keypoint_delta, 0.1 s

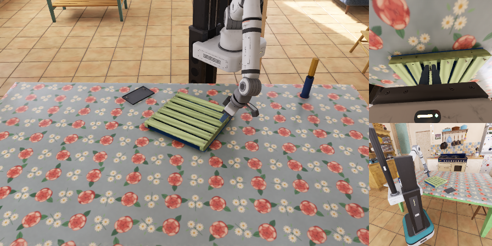R 171 845 1046, -38 90 23, -53 -1 -85, 6. Base. Camera 1672, 0 64 77, 100 0 0

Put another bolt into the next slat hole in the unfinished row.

R499506500497500495503500505 B500500500
